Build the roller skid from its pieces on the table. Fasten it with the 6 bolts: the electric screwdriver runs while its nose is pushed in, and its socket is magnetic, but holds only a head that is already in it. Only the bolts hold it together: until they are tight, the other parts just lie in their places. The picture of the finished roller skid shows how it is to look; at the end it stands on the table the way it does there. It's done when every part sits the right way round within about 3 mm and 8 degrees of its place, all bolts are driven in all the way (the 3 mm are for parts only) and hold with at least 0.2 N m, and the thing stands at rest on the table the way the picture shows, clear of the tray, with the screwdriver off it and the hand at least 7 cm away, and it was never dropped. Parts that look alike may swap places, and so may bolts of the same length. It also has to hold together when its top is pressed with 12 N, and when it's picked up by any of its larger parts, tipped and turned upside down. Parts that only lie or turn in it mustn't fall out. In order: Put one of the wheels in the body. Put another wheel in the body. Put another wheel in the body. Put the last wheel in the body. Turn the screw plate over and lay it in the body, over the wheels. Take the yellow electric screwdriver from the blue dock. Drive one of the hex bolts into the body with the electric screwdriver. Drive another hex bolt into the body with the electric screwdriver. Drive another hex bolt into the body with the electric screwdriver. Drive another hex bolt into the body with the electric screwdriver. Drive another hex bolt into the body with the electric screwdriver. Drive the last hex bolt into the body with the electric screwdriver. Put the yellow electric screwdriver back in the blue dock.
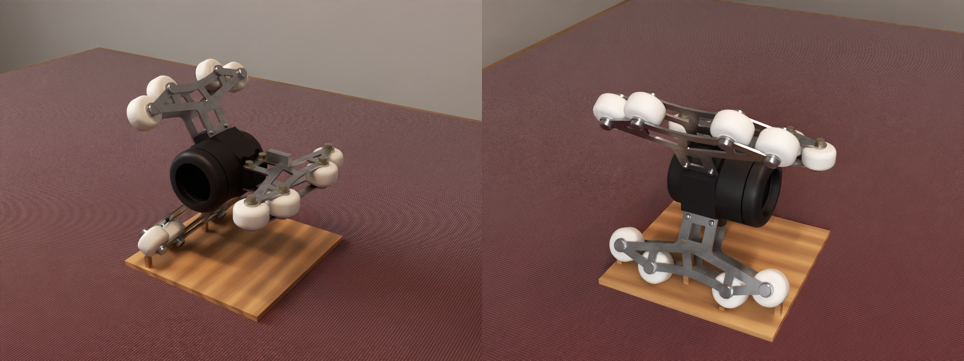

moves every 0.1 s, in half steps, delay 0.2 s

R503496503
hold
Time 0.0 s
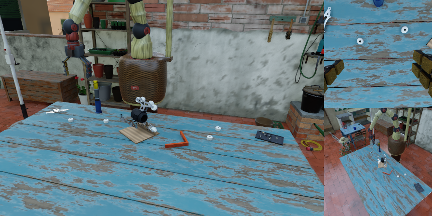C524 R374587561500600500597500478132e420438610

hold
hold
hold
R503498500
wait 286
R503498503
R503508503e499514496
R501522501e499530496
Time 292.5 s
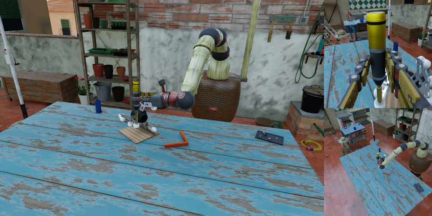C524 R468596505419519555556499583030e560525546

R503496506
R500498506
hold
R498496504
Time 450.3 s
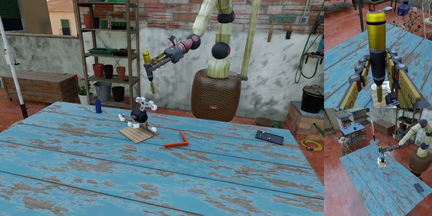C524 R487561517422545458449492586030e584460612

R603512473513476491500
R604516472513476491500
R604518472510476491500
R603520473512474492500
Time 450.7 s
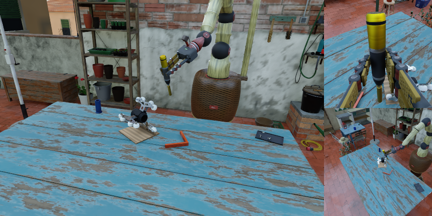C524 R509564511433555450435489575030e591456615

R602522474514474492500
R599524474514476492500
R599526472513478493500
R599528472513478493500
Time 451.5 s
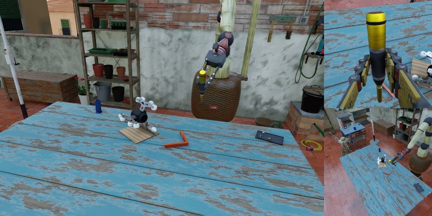C524 R552576498457571444413483546030e597453611

R598532480513478496500
R597532481513478496500
R596534483513480499500
R594536484513480499500
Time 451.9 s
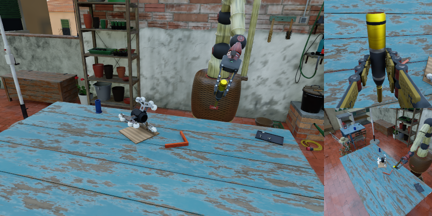C524 R574583494467577446407481530030e601453603

R595536486513480499500
R595534488510480499500
R595534488510480499500
R595532488511482500500
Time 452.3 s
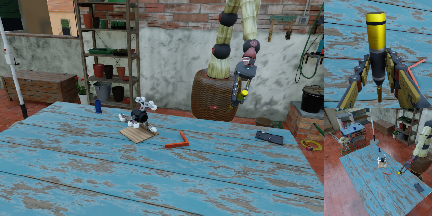C524 R595592490474582449404478514030e608456595

R594534490511482500500
R594534490510482502500
R595534491510482502500
R596534496510482502500
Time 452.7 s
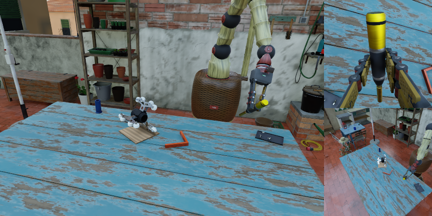C524 R616600486479586454403476499030e616460586

R594536495510482502500
R592538497510482502500
R592540497510484502500
R592540497508484503500
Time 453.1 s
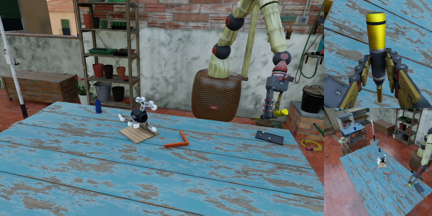C524 R637609485482589459405474485030e627467578

R593542498508484503500
R592544500508484503500
R589544499506484503500
R586546499506484503500
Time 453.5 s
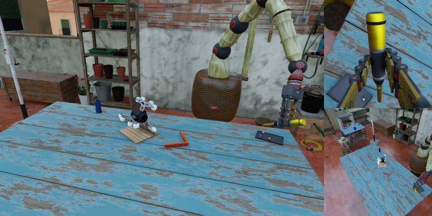C524 R658620483483592463408472472030e639476572

R586548499508482503500
R582550501510482505500
R568548503507484505500
R549542506504486504500
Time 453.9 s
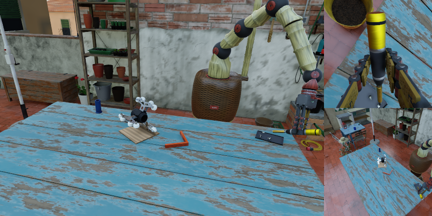C524 R678632483484593468414471459030e651488566

R525528507503490503500
R508516506
R498508504
R497504503
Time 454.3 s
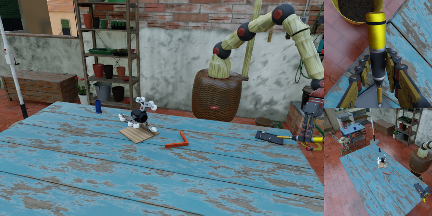C524 R685640483483594469418469452030e657495564

R497502503
hold
R498498504
hold
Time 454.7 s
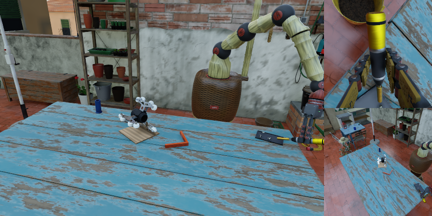C524 R685642483484594469418470452030e657496564

hold
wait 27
R496496504
R494496508
R491498511
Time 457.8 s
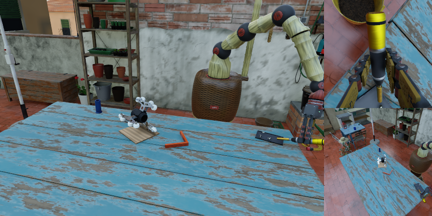C524 R685642484484594469418470452030e657496563

R491498511
R491496511
R494496511
R492496512
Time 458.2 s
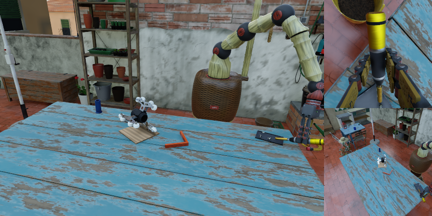C524 R683643485484594469418470452030e657496564

R491498511
R491498511
R492500512
R492498512
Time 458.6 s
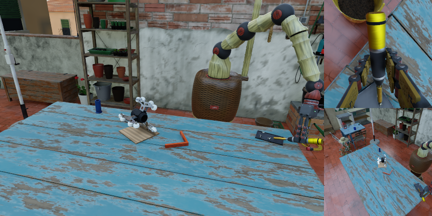C524 R682643487484594469418470452030e656495564

R492498512
R493498510
R494498508
R494498505
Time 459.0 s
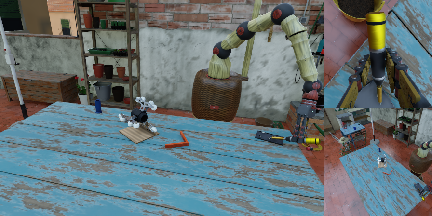C524 R681644489484594469418470452030e656495565

R494498508
R494496508
R495496507
R497496506
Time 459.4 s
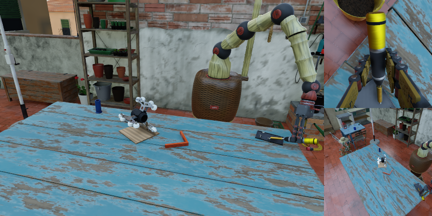C524 R680645490484594469418470452030e656494565

R497496506
R497496506
R495496507
R495496507
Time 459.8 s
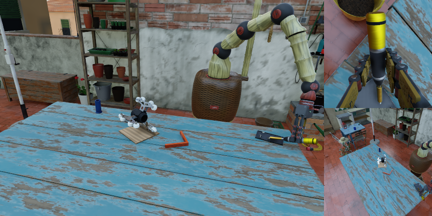C524 R679645491484594469418470452030e656494565

R497496506
R497496506
R495496507
R494492505
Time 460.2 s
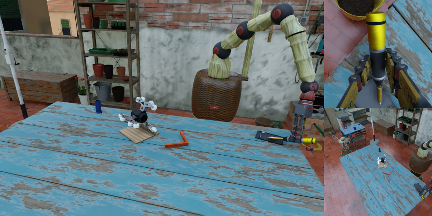C524 R679646491484594469418470452030e656494565

hold
R496492504
hold
R497496506
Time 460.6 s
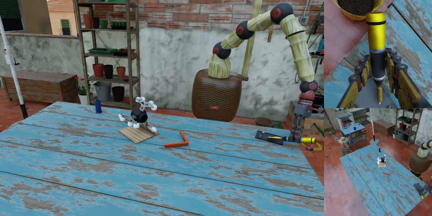C524 R678645492484594469418470452030e655494565

R498496507
R497496508
R497496506
R496496504
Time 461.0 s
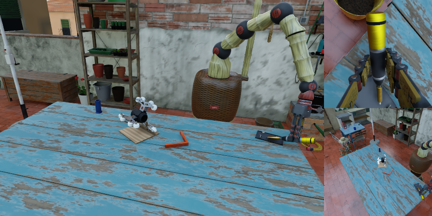C524 R678646493484594469418470452030e655494565

hold
R497494506
R495496507
hold
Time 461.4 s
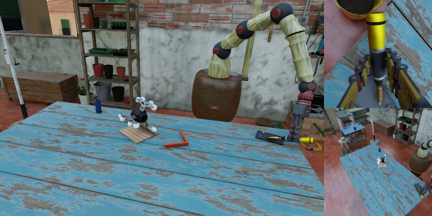C524 R677646493484594469418470452030e655493565

R497494506
R498488504
R498482504
R498474504
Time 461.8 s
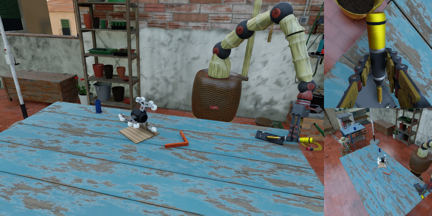C524 R677646493484594469418470452030e655493566

R498472504
R500474503
R500482503
R499488501
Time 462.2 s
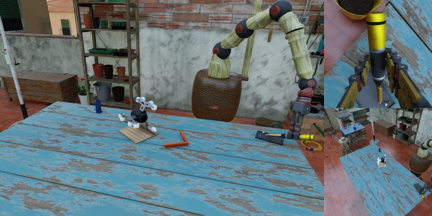C524 R677641494484594469418470452030e654490567

hold
hold
hold
hold
hold
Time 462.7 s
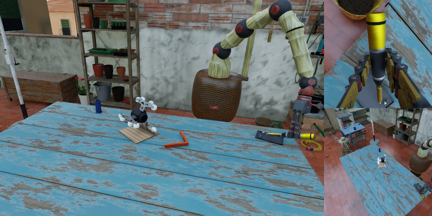C524 R677640494484594469418470452030e654489568

hold
hold
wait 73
R497490503
R493480501500504500500
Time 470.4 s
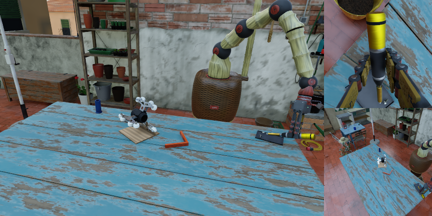C524 R677640494484594469418470452030e654489568

R478466496499510501500
R455456492496516504500
R433448489494520505500
R414440489494522505500
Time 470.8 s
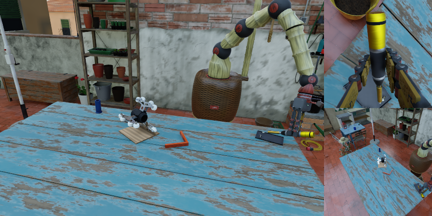C524 R672635492481593469415468458030e651486569

R406440489494522505500
R406442489494522505500
R407446490495522507500
R406448492495522507500
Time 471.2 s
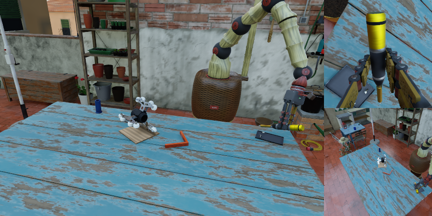C524 R652623489473591469410464474030e641478571

R404452496493522507500
R405452495493522507500
R404452496493524507500
R404452496493524507500
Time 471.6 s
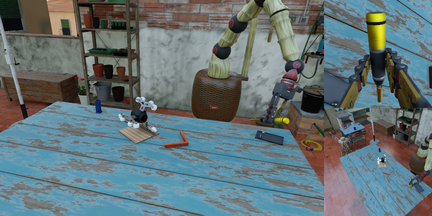C524 R631613488464588470409460490030e631472574

R401452499491522508500
R398452499491522508500
R397454500491524508500
R398454501490524507500
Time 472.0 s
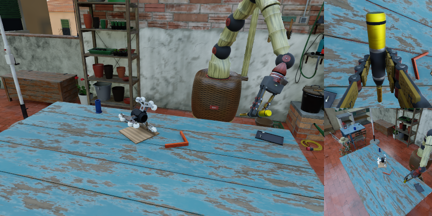C524 R610604487455585471411456509030e622468576

R398456504488524508500
R395456504490524509500
R396456506490526509500
R401454507490526509500
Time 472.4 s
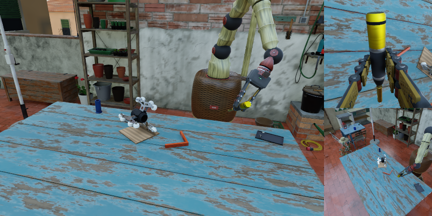C524 R587595487446580474416453528030e614464579

R402454511488524511500
R400456513487524509500
R399456514487524509500
R400454513487526512500e471498489
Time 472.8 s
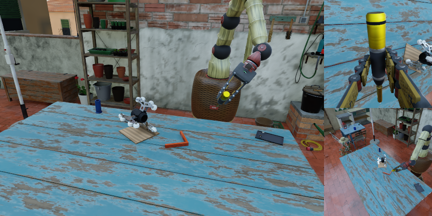C524 R565586489437575478426452547030e606462582

R402456511487526512500
R402458514487526512500
R400460519485526514500
R399456520482526513500
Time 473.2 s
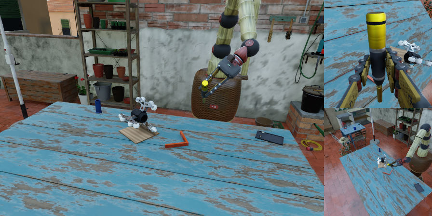C524 R544577492428568484440452564030e600461582

R399458520482526513500
R399460517484524515500
R400464519484524515500
R402464520484526515500
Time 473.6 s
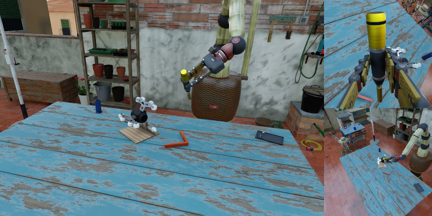C524 R522569496420559490458457580030e593462582

R400466521482526516500
R399472523481526518500
R400480524481524518500
R404484523482522519500
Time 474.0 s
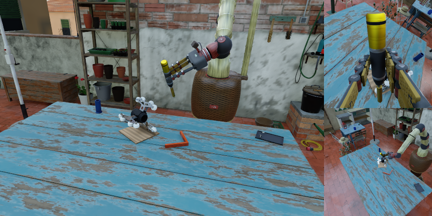C524 R501563500413549499479465591030e585465580

R408492525482522519500
R408496525482522519500
R413506520484520518500
R419516518484518518500
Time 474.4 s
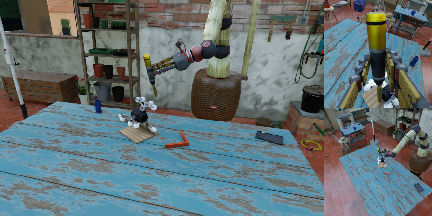C524 R480561505408538509499477597030e576471575

R427532518484518518500
R433548518485516516500
R446566515487514518500e450574446
R463576513488512516500
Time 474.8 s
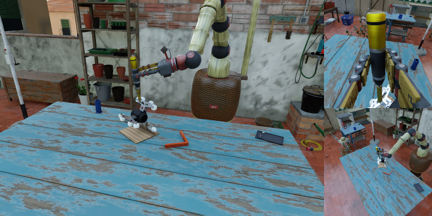C524 R463569509406529517515489598030e566482568

R484574509491508514500
R500566508494506508500
R505544506
R507526505499500501500
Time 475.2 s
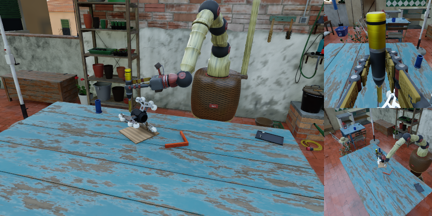C524 R458585511405521522523498597030e559496559

R504516504499500501500
R503510503
R503504503
R503502503
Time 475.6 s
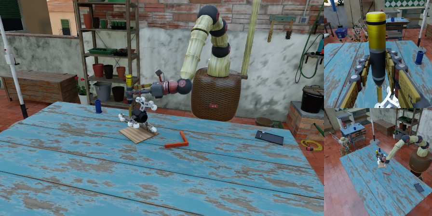C524 R458590512405520523523499597030e558499557

hold
hold
hold
hold
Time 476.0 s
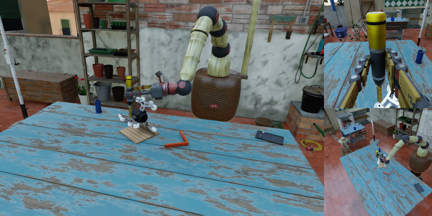C524 R458591512405521522523499597030e558500557

hold
R503496500
hold
hold
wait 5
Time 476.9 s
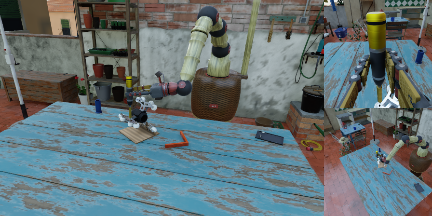C524 R458591512405521522523499597030e558500557

hold
hold
hold
hold
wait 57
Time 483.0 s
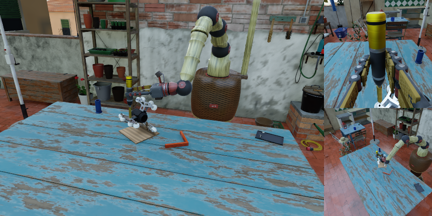C524 R458591512405521522523499597030e558500557

hold
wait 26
R504496502
R504498502
R504500502
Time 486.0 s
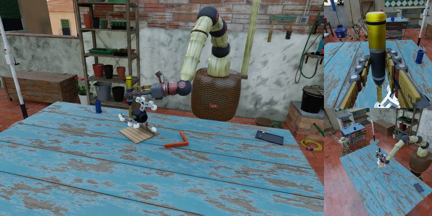C524 R458592512405521522523499597030e558500557

R504500499
R504500499
R506500500
R504500502
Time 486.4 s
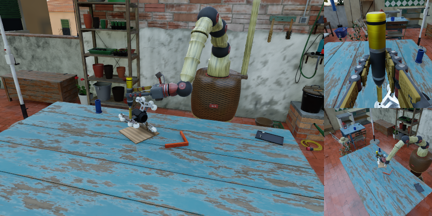C524 R459593511405521523523499597030e558501556

R503500503
R503500503
hold
R504498502
